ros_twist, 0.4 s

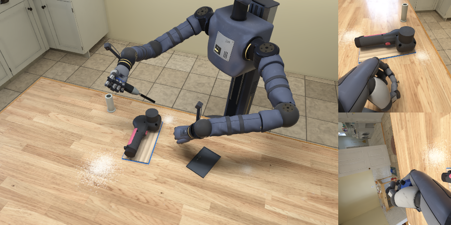R 743 65 374, 32 89 33, 72 0 -70, 0, tips 37 65 102, 20 37 70, 6 36 70, -9 33 68, -22 31 67. L 499 228 94, -47 -29 -83, -75 63 20, 0, tips 18 -39 105, 19 -51 107, 7 -45 62, -10 -43 56, -22 -42 51. Base. Camera 992 855 1016, -38 -60 -70, -84 53 0

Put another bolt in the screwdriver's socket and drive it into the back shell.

right_twist: {linear: {x: 0.036, y: -0.003, z: -0.068}, angular: {x: 0.09, y: 0.13, z: 0.03}}
right_gripper: {position: 0.000}
right_thumb: {thumb_x: 0.000, thumb_y: 0.000, thumb_z: 0.000}
right_index: {index_x: 0.000, index_y: 0.000, index_z: 0.000}
right_middle: {middle_x: 0.000, middle_y: 0.000, middle_z: 0.000}
right_ring: {ring_x: 0.000, ring_y: 0.000, ring_z: 0.000}
right_little: {little_x: 0.000, little_y: 0.000, little_z: 0.000}
left_twist: {linear: {x: 0.009, y: -0.065, z: 0.042}, angular: {x: -0.14, y: 0.24, z: 1.30}}
left_gripper: {position: 0.000}
left_thumb: {thumb_x: 0.000, thumb_y: 0.000, thumb_z: 0.000}
left_index: {index_x: 0.000, index_y: 0.000, index_z: 0.000}
left_middle: {middle_x: 0.000, middle_y: 0.000, middle_z: 0.000}
left_ring: {ring_x: 0.000, ring_y: 0.000, ring_z: 0.000}
left_little: {little_x: 0.000, little_y: 0.000, little_z: 0.000}
cmd_vel: {linear: {x: 0.000, y: 0.000}, angular: {z: 0.000}}
